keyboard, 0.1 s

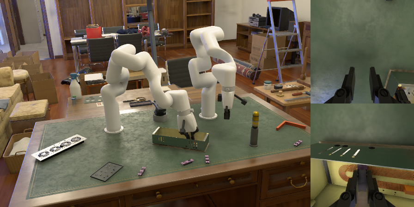R 161 807 1534, 19 98 -9, -91 21 36, 15. L 386 708 1623, 0 100 0, -30 0 -95, 26. Camera 856, -2 36 93, 100 5 0

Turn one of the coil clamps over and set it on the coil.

R> s1 x15
